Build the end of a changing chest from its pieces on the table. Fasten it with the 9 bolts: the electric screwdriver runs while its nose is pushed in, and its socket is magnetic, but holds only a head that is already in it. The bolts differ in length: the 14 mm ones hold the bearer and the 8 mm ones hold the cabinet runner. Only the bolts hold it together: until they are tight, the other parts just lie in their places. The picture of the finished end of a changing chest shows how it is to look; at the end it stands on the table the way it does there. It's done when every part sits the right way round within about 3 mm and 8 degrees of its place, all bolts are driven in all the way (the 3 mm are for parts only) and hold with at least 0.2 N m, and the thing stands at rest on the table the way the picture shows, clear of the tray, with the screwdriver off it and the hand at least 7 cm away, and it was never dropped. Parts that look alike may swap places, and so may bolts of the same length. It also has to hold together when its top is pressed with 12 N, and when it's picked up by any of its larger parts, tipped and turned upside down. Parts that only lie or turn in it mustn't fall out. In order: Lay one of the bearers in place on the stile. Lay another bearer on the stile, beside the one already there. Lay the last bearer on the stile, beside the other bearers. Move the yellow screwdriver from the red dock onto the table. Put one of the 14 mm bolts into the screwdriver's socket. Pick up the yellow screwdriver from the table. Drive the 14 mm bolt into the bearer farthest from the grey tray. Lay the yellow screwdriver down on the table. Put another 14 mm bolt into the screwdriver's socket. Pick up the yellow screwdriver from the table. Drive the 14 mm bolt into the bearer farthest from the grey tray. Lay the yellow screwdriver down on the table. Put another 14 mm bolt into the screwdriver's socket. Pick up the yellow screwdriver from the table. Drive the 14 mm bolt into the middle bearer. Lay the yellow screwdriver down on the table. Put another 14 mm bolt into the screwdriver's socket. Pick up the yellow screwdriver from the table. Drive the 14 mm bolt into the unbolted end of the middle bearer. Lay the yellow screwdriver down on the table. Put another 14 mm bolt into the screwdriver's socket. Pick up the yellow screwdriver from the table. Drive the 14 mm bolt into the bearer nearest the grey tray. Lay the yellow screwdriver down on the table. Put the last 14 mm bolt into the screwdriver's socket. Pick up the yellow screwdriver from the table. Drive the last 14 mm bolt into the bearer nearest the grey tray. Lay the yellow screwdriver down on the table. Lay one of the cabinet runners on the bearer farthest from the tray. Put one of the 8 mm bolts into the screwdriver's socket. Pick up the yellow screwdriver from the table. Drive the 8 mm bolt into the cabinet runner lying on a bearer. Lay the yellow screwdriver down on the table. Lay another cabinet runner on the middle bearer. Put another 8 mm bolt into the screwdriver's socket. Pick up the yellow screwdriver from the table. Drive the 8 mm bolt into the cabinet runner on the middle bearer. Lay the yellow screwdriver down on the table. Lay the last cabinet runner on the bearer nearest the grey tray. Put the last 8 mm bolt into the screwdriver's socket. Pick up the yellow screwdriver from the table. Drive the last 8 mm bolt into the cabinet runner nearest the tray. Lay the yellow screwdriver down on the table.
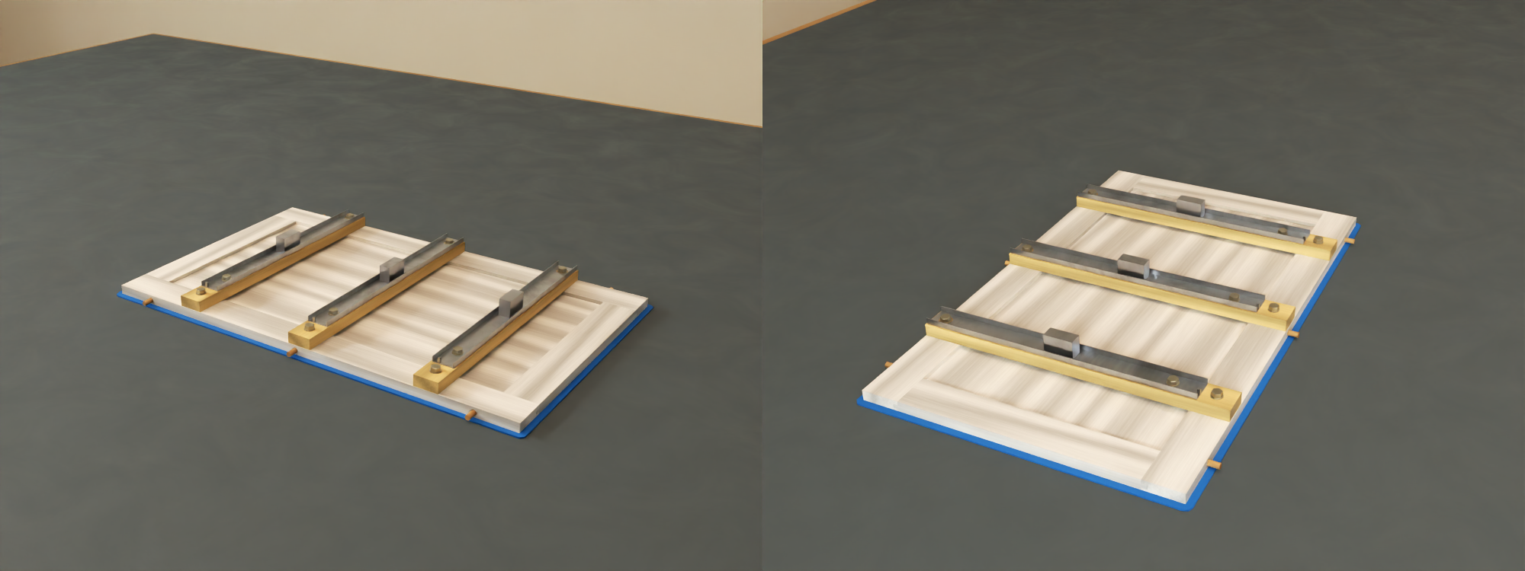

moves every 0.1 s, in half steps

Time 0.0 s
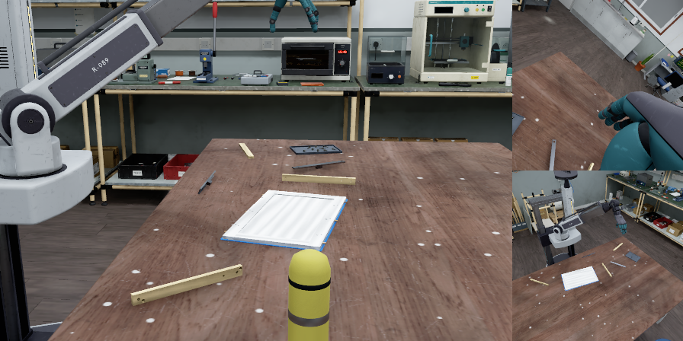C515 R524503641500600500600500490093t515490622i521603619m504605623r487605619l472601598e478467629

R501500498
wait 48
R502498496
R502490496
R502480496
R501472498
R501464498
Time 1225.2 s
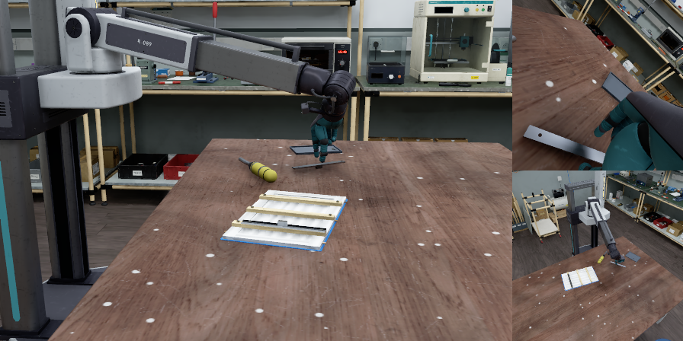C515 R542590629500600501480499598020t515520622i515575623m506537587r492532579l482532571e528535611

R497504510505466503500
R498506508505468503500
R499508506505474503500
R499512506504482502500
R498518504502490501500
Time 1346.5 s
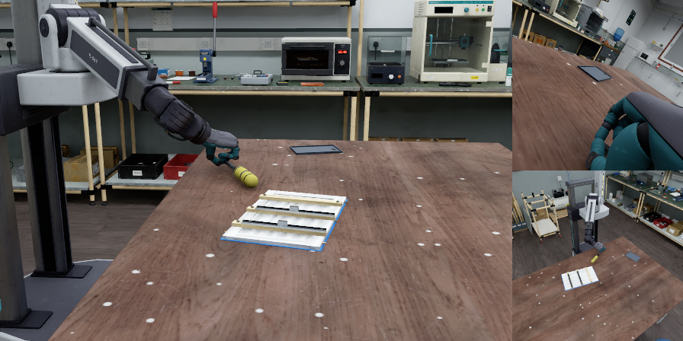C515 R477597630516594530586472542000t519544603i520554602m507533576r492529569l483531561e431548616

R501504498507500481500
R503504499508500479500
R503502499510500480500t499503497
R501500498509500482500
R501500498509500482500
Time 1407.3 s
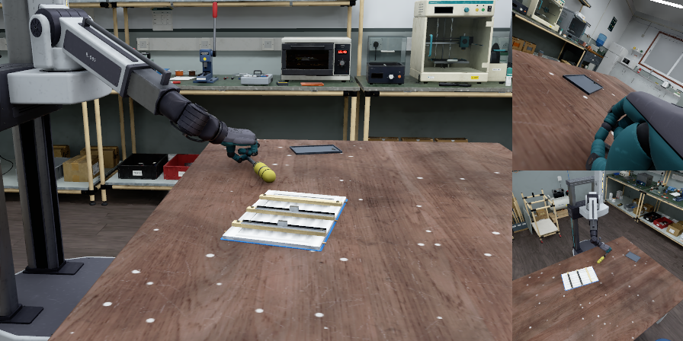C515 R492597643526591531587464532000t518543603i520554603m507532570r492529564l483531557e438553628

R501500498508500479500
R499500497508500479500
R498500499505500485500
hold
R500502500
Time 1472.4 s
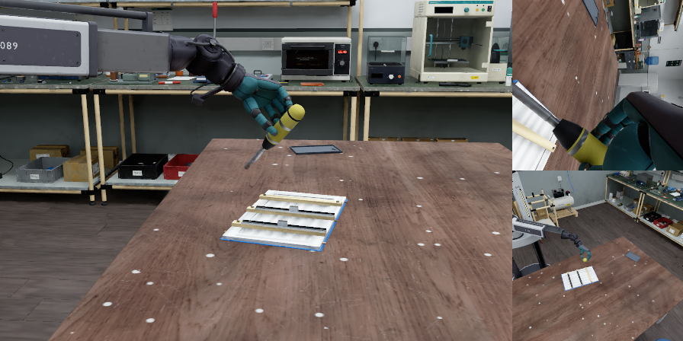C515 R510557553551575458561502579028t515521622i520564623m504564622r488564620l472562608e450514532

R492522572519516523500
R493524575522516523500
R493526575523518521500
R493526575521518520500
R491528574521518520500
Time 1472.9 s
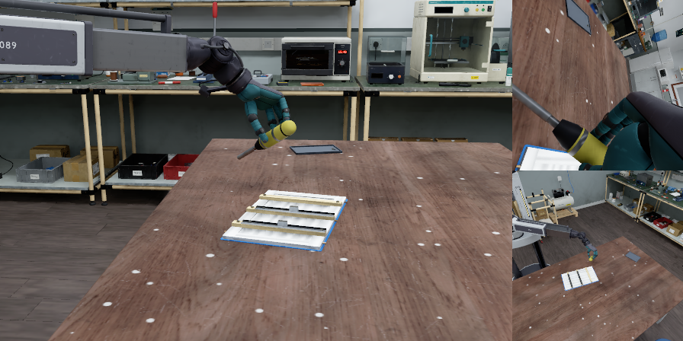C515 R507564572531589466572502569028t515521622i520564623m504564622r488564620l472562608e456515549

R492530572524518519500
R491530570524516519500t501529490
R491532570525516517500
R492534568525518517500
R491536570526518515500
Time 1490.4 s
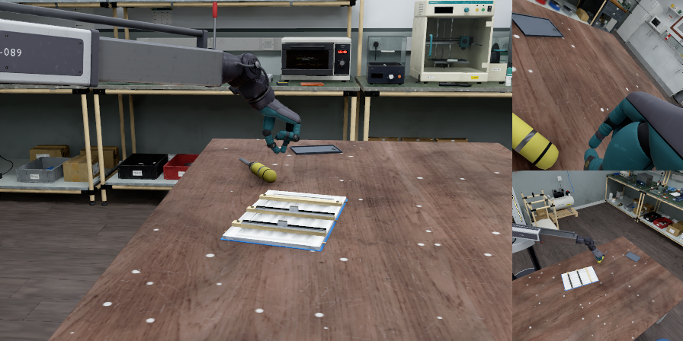C515 R515576584500600500591500541000t516535618i518556620m507534582r491531574l482531566e475523550

Rl500501502 B525464500
Rl500501502 B518474500
B510486500
hold
Rl500500501
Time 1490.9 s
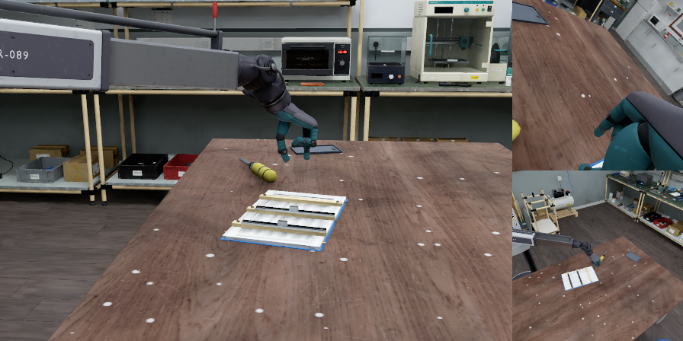C515 R522576572500600500591500541021t515520622i515575623m507536586r491532578l482533569e482523538

hold
hold
hold
Rl501500501
hold
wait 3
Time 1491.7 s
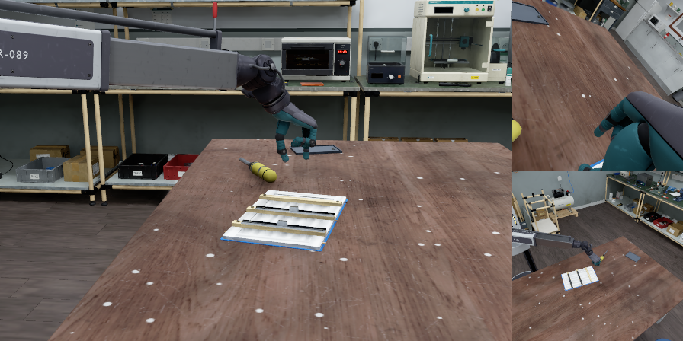C515 R521576572500600500591500541021t515520622i515575623m507536586r491532578l482532570e482523538

hold
Ri500498500
R499500488500498500500t500504500i500497500
R497500476500494500500i500493500r500499499
R491502453499488502500t501509499i501490499m500499497r500499497l501500498
R484502429498480504500t500501500i499500500m500500501r500499500l500500501
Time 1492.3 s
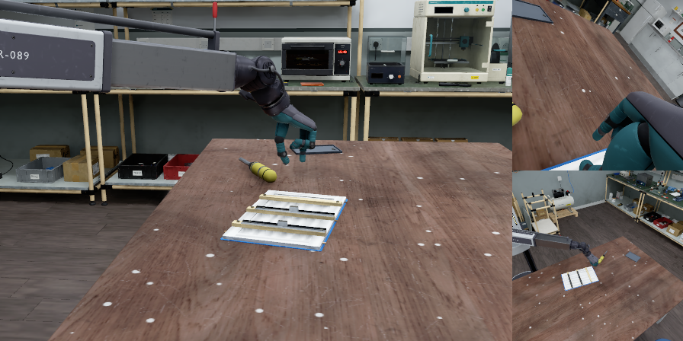C515 R520577565499600499588501547011t516525621i516566623m507536585r492531577l482532569e481523533

R482502412498476504500i500503500
R481502405498474504500m500501502r500500501
R479504404498474504500i500502500
R479502404498474504500
R480502407498474504500
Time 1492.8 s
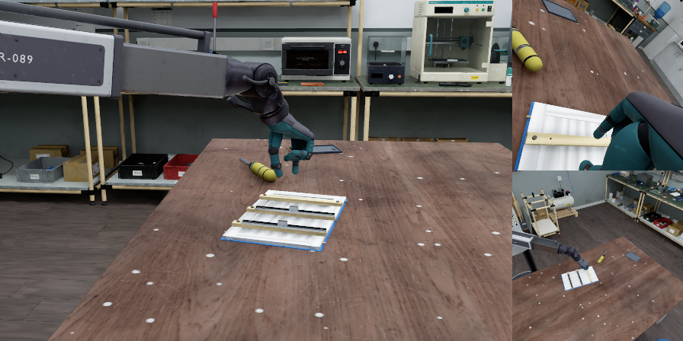C515 R515577543498600498576503565015t515523622i515571623m507536587r492531579l482532571e478523506

R481502405498474504500
R479502404498474504500
R479502404495474504500
R479504404495474504500
R479504404496474503500
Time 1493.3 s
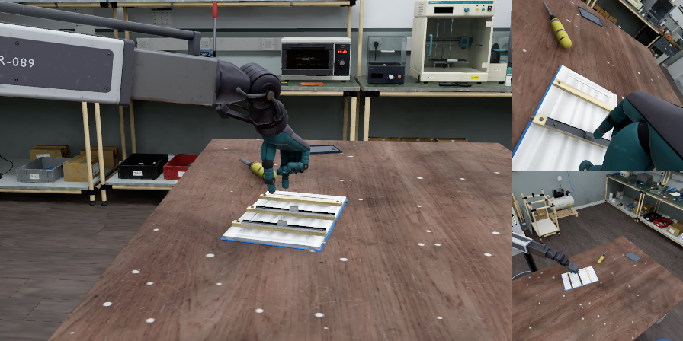C515 R509578518496600495558506581016t515523622i515571623m507536587r492531579l482532571e477522482

R479504404496474503500
R479504404495474504500
R478504406495474504500
R478504406496472503500
R481506405496472503500
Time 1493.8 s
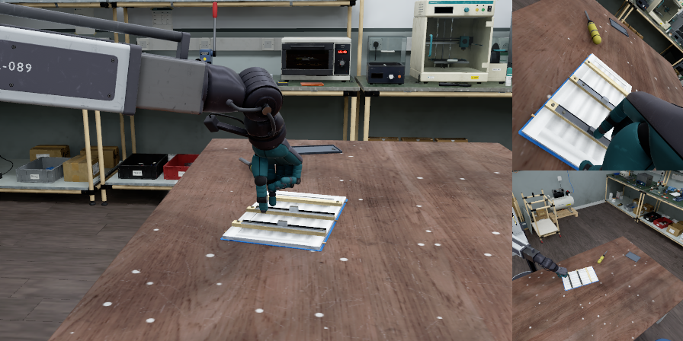C515 R502579490497600491534509594016t515523622i515571623m507536587r492531579l482532571e475522459

R481506405496474503500
R481504405494474504500
R479504404494474504500
R479502404495474502500
R479502404495474502500
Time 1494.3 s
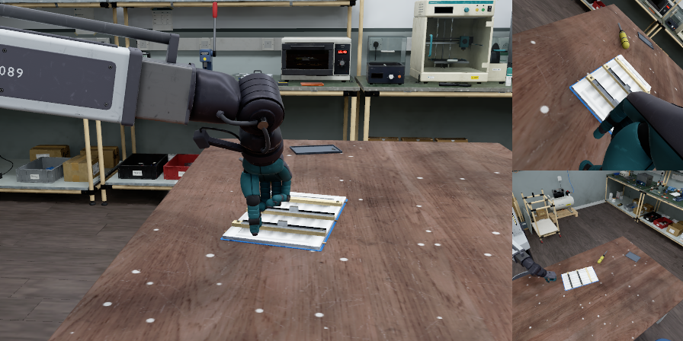C515 R496580465499599488511512599016t515523622i515571623m507536587r492531579l482532571e474522439

R479504404495474502500
R479506404495474502500
R479504404495474502500
R478504403495474502500
R478504403493474501500
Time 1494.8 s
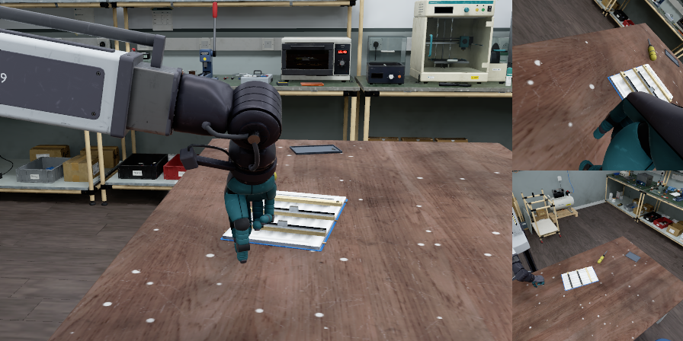C515 R490581440503599485487515598016t515523622i515571623m507536587r492531579l482532571e472523421

R480504402493474501500
R481504401493474501500
R480506402495474502500
R478506401495472502500
R478504401493474501500
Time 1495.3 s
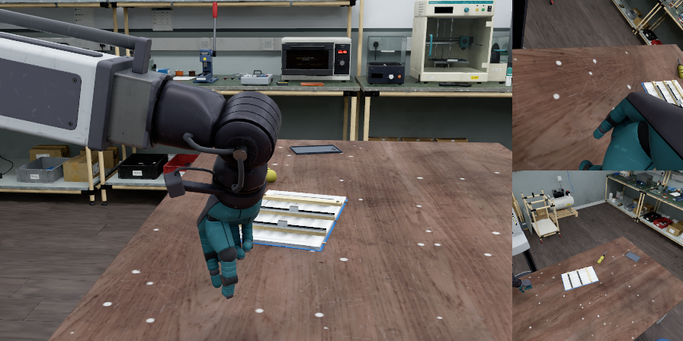C515 R484582414508598483463519591016t515523622i515571623m507536587r492531579l482532571e470523403

R480502402493474501500
R480502402493474501500
R480504402493474501500
R480506402494474499500
R481508410496476500500
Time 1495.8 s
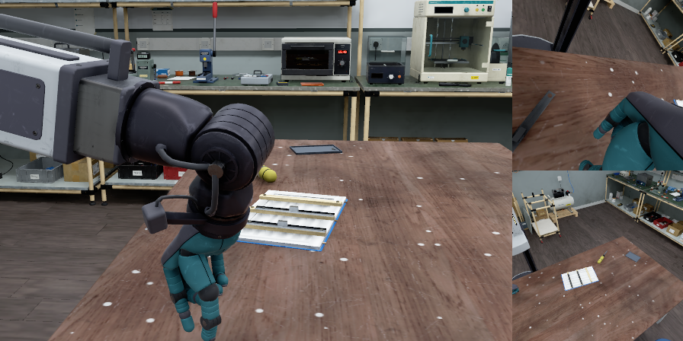C515 R479583391514598482445522581016t515523622i515571623m507536587r492531579l482532571e467523386

R485510420496478500500
R490512441495484502500
R493512465495490502500
R499510484
R501504494
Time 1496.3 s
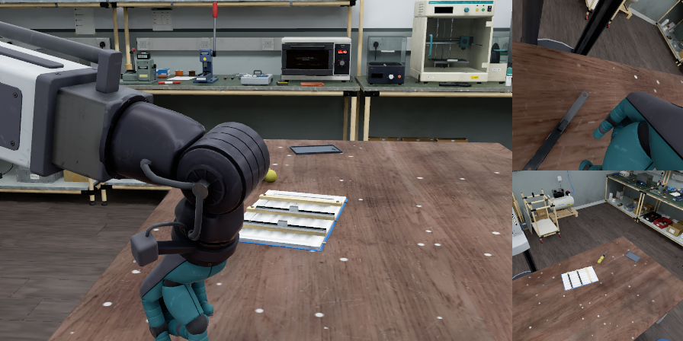C515 R476586378516597482435524572016t515523622i515571623m507536587r492531579l482532571e466525378

hold
hold
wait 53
R498502499502500501500
R493506496505500503500
R487510491508500506500
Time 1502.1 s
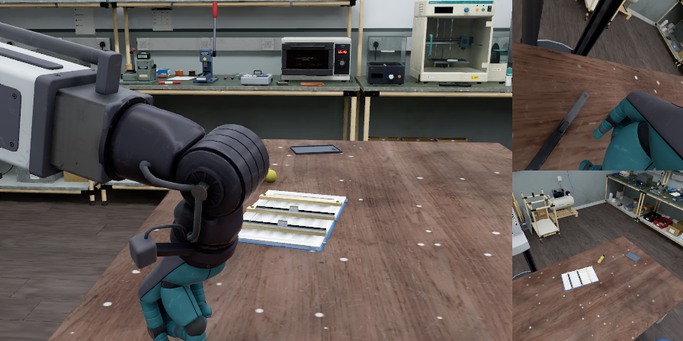C515 R475586378515597483435522573016t515523622i515571623m507536587r492531579l482532571e466526377

R479514485512500511500
R473516482515500514500
R470518480515498514500
R472520481515498514500
R476520485512500511500
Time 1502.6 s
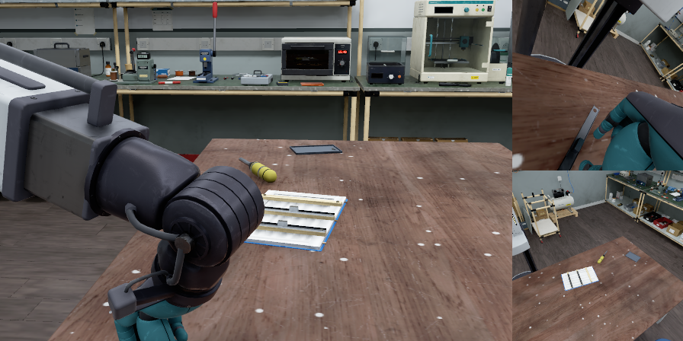C515 R468591374504600496433505574016t515523622i515571623m507536587r492531579l482532571e466532368

R487520491507500508500
R494520495504500505500
R499518497
R501512498
R500508500499500502500
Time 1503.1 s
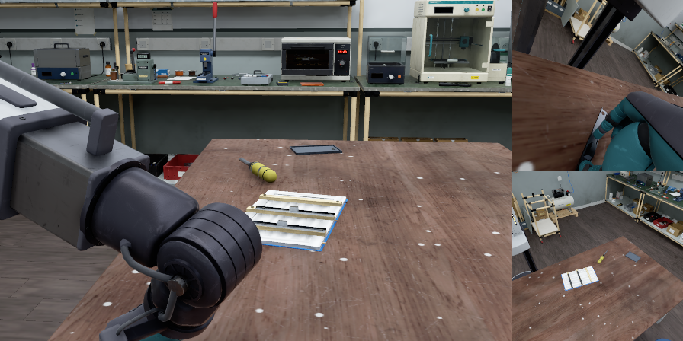C515 R465595373501600500433500574016t515523622i515571623m507536587r492531579l482532571e466537366

hold
hold
R503500499
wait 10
Rt500503500i500497500
Rt500502500
Rt501507499i501492499m500499497r500499497l501500498
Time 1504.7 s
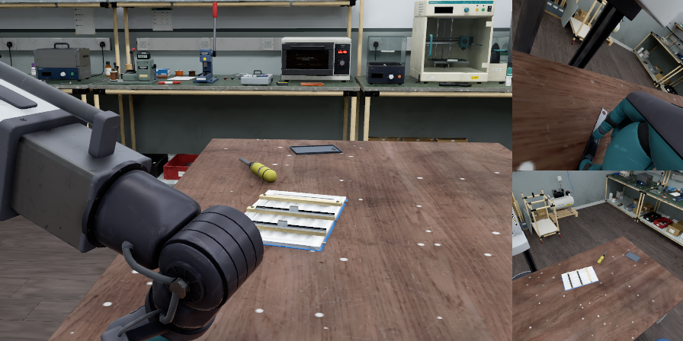C515 R465596373500600500433500574013t515525622i515569623m507536587r492531579l482532571e466538366

Rt500508499i501491499m500498496r500499496l502499496
Ri500493499m500498496r500499496
Rt500505499i500496499m500498496r500499496l502499496
Rt500506499i500495499m500498496r500499496l501499496
Rm500498496r500499496
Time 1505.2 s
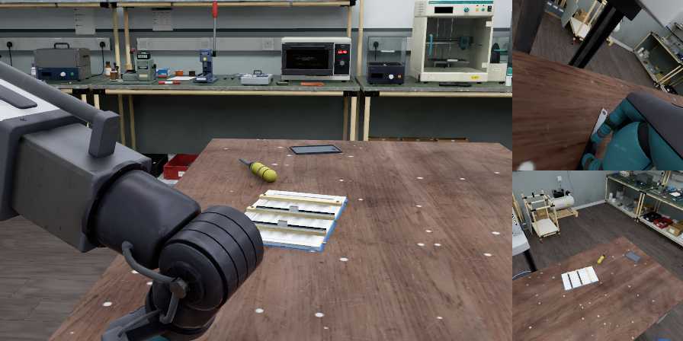C515 R465596373500600500433500574002t515531621i516562622m507534582r492530574l483531566e466538366

Ri501495499m500499496r500499496l501500497
Rt500507499i501493499m500499496r500499496l501500498
Rm500499496r500499496l501500498
Rm500500497r500499496l500500498
Rm500500497
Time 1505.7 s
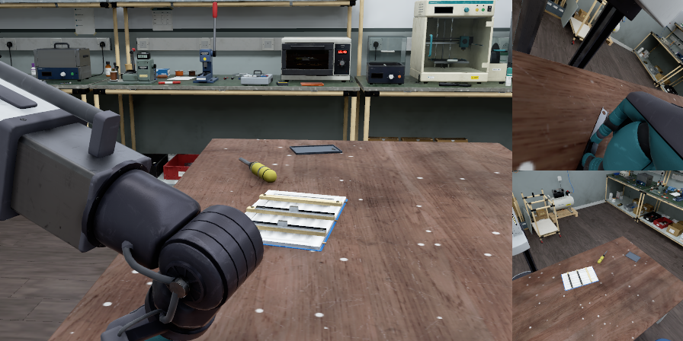C515 R465596373500600500433500574000t515532622i516561622m507532575r492528568l483530560e466538366

Rt501507498r500500497l500501499
Rm500500498
hold
Rr500501498
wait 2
Rr499501498
hold
R500498500
R500490500r500500498
R501482498t501508498
R503476499
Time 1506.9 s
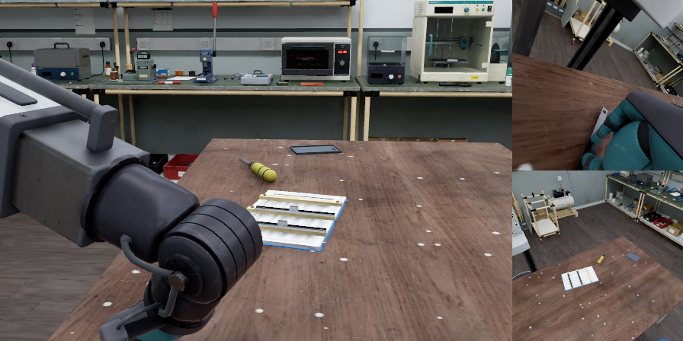C515 R465594373500600500433500574000t515532622i516561622m507532573r492529566l483531559e466536366

R503472499
R501478498
R501490498
Rt501508497
hold
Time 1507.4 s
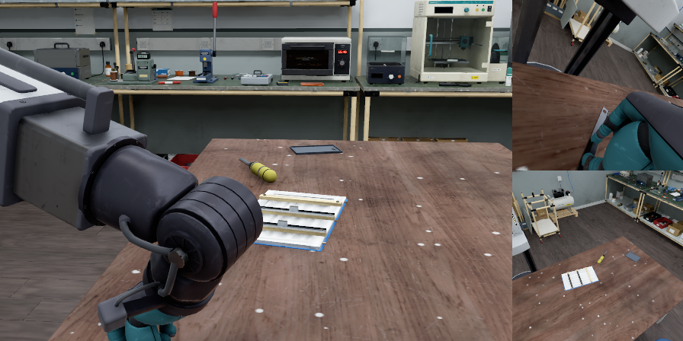C515 R465589373500600500433500574000t515532622i516561622m507532573r492529566l483531559e466532366

hold
Ri501494499
hold
hold
hold
hold
